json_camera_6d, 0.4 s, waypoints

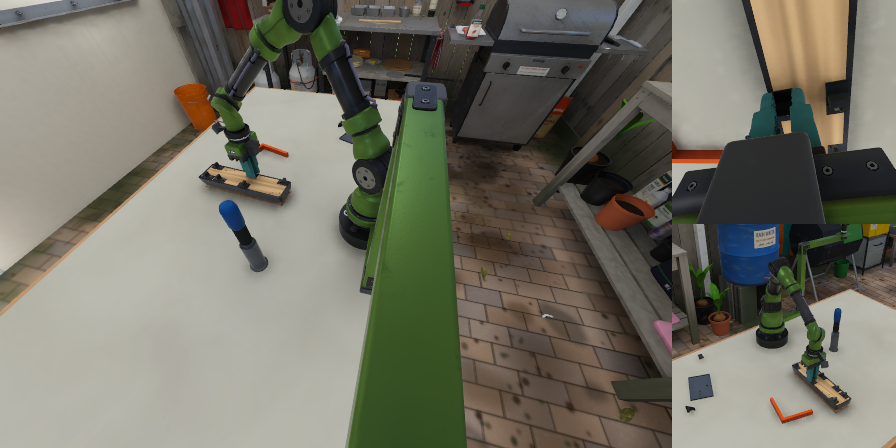R -277 -173 746, 1 62 79, -32 75 -58, 17. Camera 540, 0 -62 -78
{"arm": {"position": [-0.277, -0.173, 0.746], "rotation": [0.948, 0.242, -0.205, -0.317, 0.749, -0.582], "gripper": 0.017}}

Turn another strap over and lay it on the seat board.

{"arm": {"position": [-0.277, -0.173, 0.747], "rotation": [0.948, 0.242, -0.206, -0.317, 0.749, -0.582], "gripper": 0.032}}
